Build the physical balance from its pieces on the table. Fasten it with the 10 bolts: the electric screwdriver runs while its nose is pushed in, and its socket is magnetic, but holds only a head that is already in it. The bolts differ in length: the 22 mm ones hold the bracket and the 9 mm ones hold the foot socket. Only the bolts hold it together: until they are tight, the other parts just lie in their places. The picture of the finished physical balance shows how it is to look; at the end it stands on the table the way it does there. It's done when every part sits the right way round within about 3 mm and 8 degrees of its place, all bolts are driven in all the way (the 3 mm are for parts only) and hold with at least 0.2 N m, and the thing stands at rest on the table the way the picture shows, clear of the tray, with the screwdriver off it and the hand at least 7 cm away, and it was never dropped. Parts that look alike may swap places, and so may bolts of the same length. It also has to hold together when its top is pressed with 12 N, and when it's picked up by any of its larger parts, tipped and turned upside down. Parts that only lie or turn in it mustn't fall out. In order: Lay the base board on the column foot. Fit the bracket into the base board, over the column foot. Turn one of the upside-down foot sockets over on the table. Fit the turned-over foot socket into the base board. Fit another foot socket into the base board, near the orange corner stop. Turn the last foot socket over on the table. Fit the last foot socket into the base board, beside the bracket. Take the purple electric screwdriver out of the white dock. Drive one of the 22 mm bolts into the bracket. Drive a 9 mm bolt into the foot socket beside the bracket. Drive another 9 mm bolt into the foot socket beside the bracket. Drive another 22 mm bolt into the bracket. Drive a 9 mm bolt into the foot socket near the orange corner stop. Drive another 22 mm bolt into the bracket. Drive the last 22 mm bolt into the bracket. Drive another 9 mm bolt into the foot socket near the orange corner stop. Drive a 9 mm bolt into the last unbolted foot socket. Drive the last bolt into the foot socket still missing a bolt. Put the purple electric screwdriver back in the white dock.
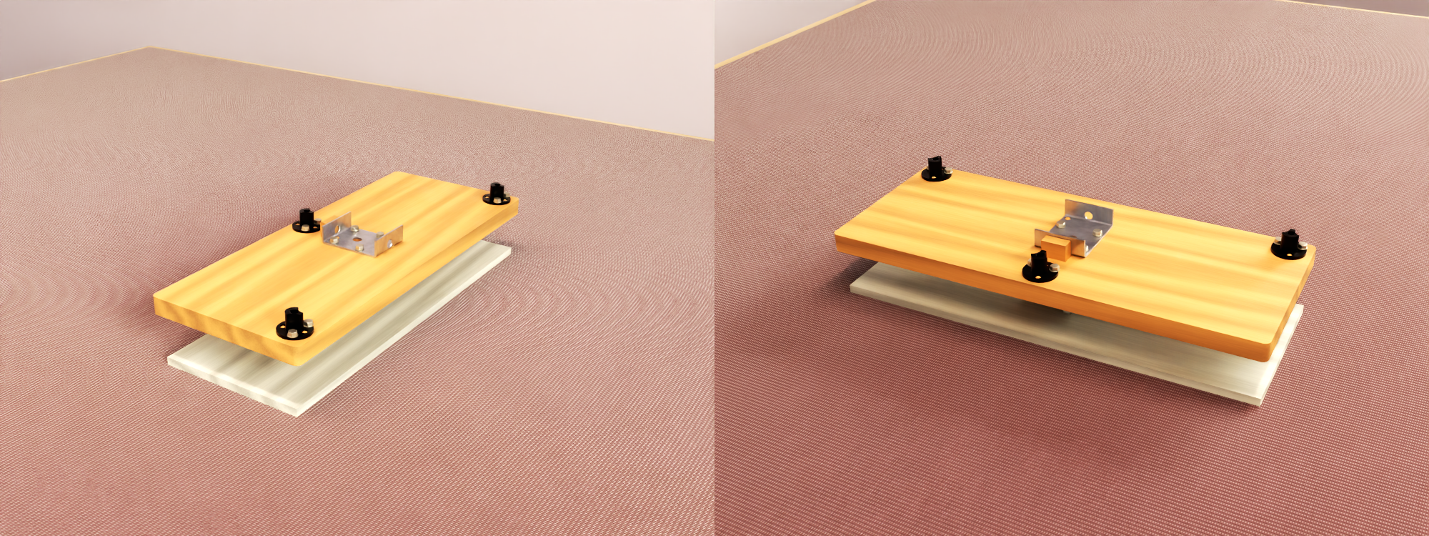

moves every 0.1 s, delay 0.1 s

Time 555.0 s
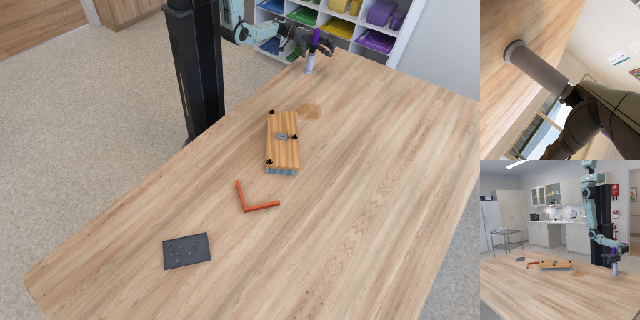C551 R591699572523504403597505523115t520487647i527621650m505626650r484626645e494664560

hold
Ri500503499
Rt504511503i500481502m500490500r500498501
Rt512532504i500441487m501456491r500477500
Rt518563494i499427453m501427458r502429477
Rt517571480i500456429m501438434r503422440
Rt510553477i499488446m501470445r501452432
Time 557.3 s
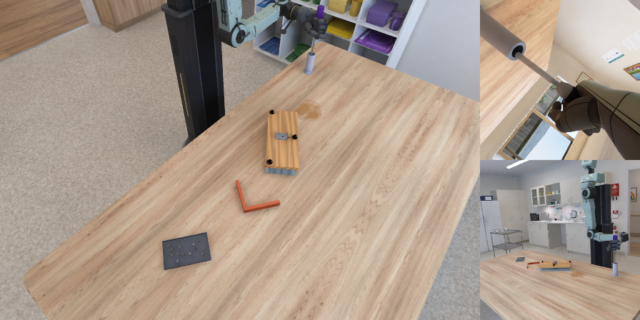C551 R592670571524503403597506524000t544574624i527548579m507546578r487543572e491664556

Rr500507495
Rr500508495
Rm501506494
Rr499508494
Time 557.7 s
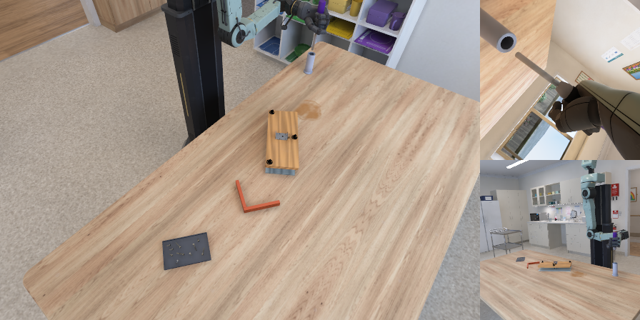C551 R592668571524502403597506524000t544575624i527548579m507547579r487544572e491664556

Rm501507494
Rm500507494
R500499500502500500500
Rm500508494r499508493
hold
Rm500508493
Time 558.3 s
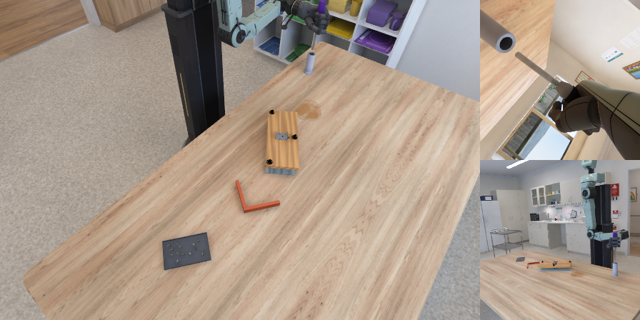C551 R592668571524503403597505524000t544575624i527548579m507547579r487544572e491664556

hold
hold
hold
hold
Ri500508491
hold
hold
Ri501508491
hold
hold
hold
hold
Rr500509494
Ri502508491
hold
hold
hold
Rr499508493
Rm501508493
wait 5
Ri500508490
hold
hold
hold
Rm500508493
hold
hold
Ri501508491
hold
hold
hold
hold
Ri502508491
hold
hold
hold
